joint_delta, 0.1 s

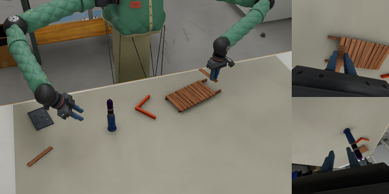R joints 91 67 -98 82 -50 75 110, 816 -501 198, 0 63 -78, -98 17 14, 36. L joints 81 62 -90 121 82 -79 -104, 654 269 112, 5 -9 -100, 28 -96 10, 20. Torso joints 631. Base. Camera 1988 -551 1357, -70 22 -68, 29 96 1

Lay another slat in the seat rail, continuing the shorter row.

R505495491461425530394500 L506486449497449488532496 B500500500
